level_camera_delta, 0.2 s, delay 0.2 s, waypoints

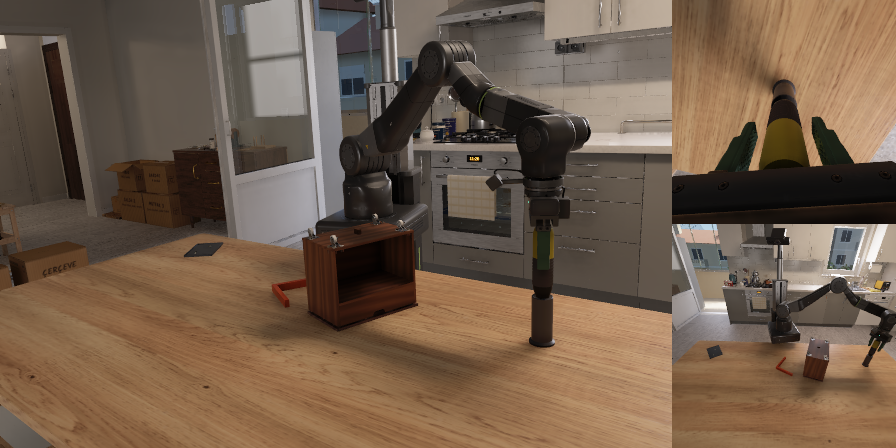R 363 331 1016, 0 100 0, 29 0 96, 58. Base. Camera 503, -2 23 97, 100 7 0

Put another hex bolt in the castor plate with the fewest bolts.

R500479499500500500500 B500500500
